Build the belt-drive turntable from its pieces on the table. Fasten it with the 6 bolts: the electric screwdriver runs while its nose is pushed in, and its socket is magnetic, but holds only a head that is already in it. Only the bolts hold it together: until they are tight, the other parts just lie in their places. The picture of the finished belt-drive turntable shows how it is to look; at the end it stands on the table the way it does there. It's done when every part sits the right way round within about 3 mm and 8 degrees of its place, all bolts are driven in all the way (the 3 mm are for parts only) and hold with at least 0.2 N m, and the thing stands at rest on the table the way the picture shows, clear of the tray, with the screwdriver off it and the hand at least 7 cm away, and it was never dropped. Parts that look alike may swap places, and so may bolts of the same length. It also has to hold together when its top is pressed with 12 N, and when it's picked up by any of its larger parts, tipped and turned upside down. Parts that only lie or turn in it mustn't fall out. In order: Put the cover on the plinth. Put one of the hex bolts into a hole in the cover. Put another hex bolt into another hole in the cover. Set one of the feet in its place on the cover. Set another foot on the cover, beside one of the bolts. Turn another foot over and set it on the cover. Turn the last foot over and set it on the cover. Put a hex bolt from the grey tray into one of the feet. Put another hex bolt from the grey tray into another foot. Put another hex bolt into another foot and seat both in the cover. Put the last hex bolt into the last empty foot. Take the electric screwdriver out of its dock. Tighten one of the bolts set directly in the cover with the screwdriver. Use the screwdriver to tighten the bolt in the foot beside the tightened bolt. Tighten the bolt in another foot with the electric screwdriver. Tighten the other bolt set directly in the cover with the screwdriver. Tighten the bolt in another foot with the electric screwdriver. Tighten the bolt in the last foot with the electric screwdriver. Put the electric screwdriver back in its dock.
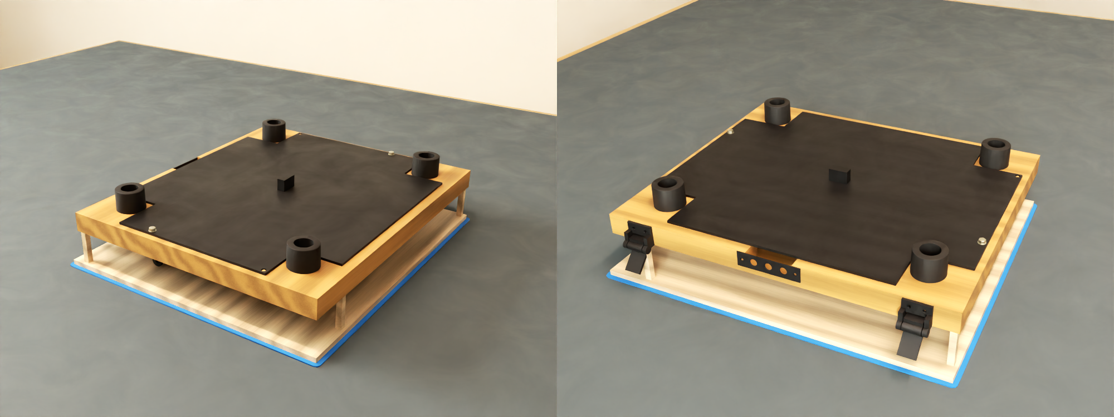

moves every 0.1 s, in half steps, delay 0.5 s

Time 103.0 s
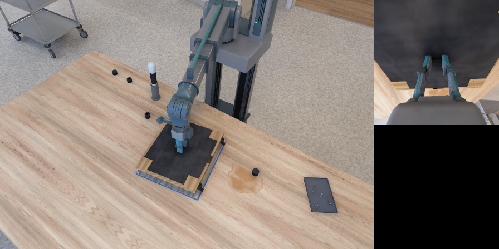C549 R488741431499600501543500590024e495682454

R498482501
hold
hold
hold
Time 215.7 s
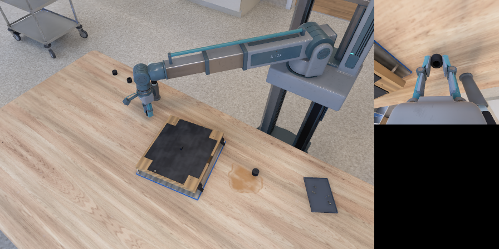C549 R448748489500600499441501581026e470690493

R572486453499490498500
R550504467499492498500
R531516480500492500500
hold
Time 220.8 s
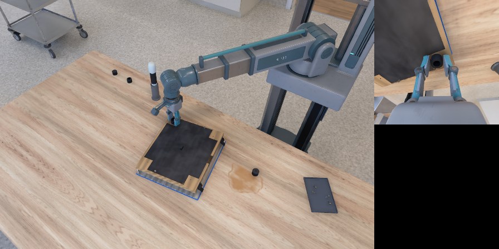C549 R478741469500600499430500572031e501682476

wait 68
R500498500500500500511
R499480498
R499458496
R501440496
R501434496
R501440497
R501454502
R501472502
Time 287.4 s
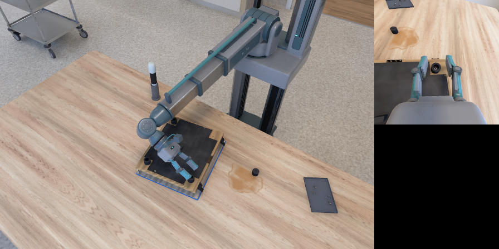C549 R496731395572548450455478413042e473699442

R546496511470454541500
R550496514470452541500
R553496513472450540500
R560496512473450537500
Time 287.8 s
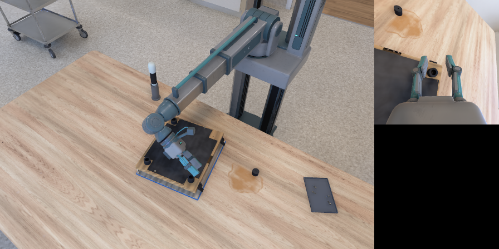C549 R502728395568558455485451414042e480692441

R564498513472448536500
R567500514474448535500
R569500513474446535500
R571500513476446532500
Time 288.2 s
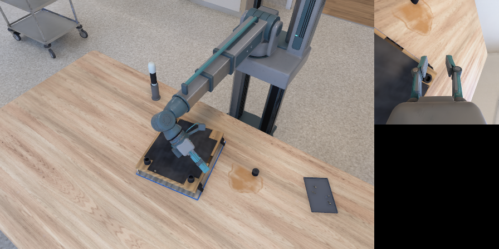C549 R509727397563567462522437426042e489687440

R571500513476444532500
R567502514477442530500
R562504514477442530500
R558506513479442529500
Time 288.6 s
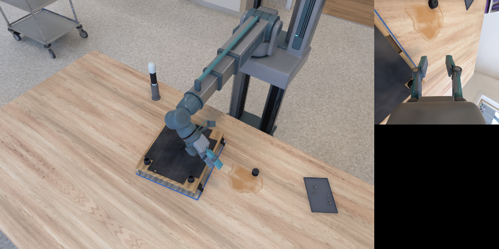C549 R520727399558575469556435449042e501683440

R556508514479442529500
R552510513480440528500
R549512512480440526500
R546514509482438526500
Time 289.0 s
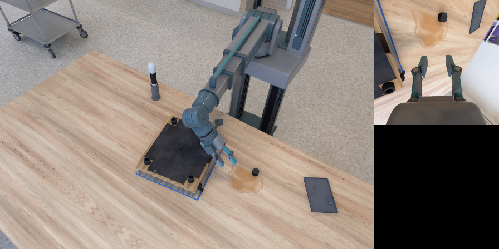C549 R533727402552582476580444482042e515680440

R543516508484438525500
R541516508484438525500
R538518510485438523500
R536520510487436522500
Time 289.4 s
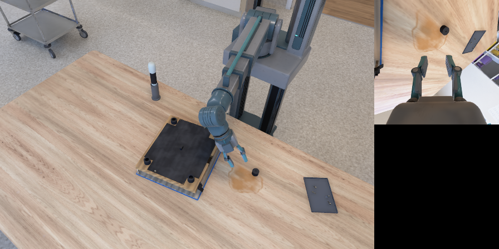C549 R543728404545588482589459519042e527678439

R533524509487436522500
R531526510489436521500
R529526511490436520500
R527526509492436520500
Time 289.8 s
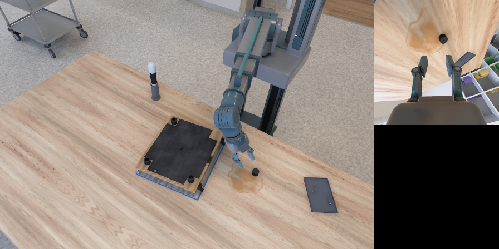C549 R551731406536592487580476555042e537678438

R522524507493442517500
R517520505495450515500
R513516502498460511500
R510512503499472509500
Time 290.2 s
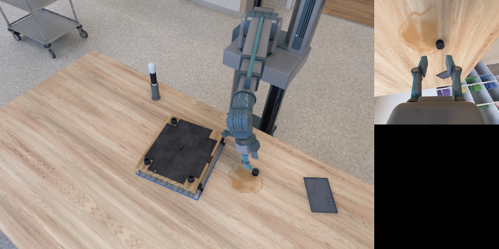C549 R557735408528596492556491583042e546680437

R507510502499482504500
hold
hold
R500500500
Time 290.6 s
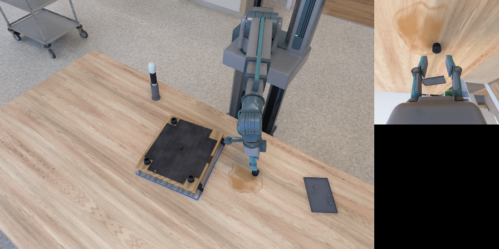C549 R561739410520598496524499597042e553682436

hold
hold
hold
hold
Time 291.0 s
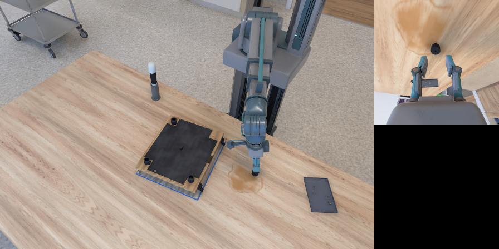C549 R562741411516599498510500599042e556683436

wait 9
R500502500
R500510500499500492500
R502522499497500480500
R501536497497500469500
R501544496497500463500
R501546496497500469500
R501544497498500477500
R502538499498500488500
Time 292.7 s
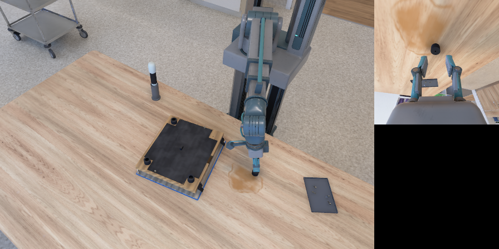C549 R562742411519598498510500599042e555684436

R499532498
R498522501
hold
R500502500
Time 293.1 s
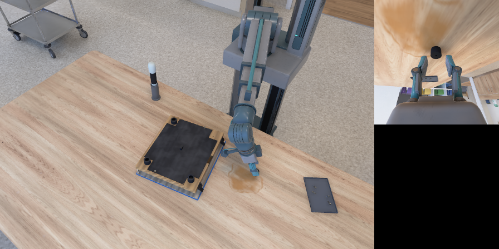C549 R563749410537593497510500599042e547692435

hold
hold
hold
hold
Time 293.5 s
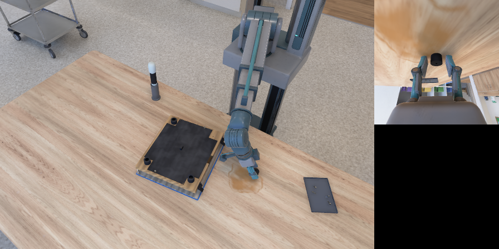C549 R563754410541591496510500599042e544698435

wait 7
R500500500500500500460
R500500500500500500460
R500500500500500500460
hold
R500500500500500500469
hold
hold
hold
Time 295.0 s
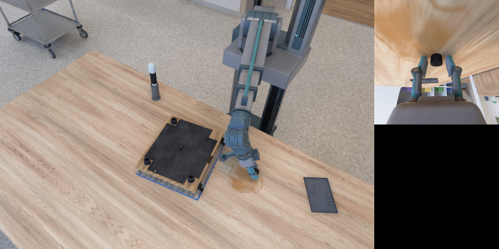C549 R563754410541591496510500599042e545698436

hold
hold
hold
hold
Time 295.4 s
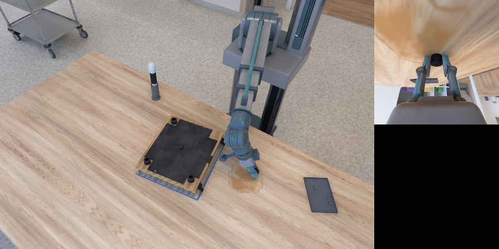C549 R563754410541591496510500599026e545698436

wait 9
R500500500501500502500
R502496499502500512500
R503492497503500526500
R506488498506500545500
R508486497506500557500
R508486499506500564500
R508488499506500568500
R508492499506500570500
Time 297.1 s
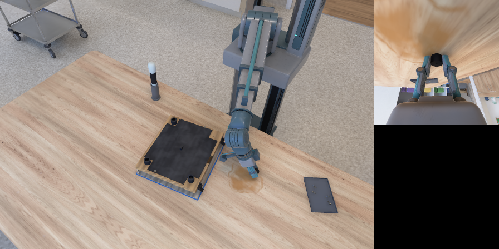C549 R563754410539592496510500599026e545698435

R510496498506500570500
R508498499506500570500
R508500499506500570500
R506500500506500570500
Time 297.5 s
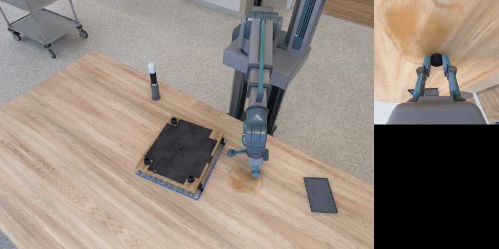C549 R564752410510600500510499599026e560692434

R506502500506500570500
R506506498508500569500
R506508498507500568500
R508512497507500561500
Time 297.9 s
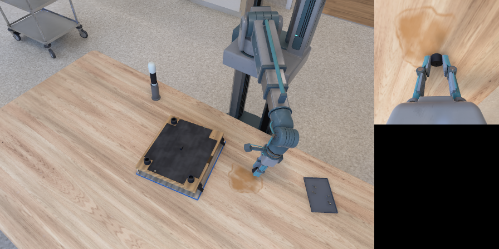C549 R565752410468595503510500599026e581694432

R506512498505500554500
R504512499504500539500
R502508499501500527500
R500504500501500515500
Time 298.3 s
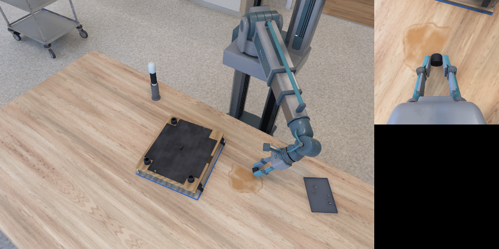C549 R565753410432573507510500599026e599704429

hold
hold
hold
hold
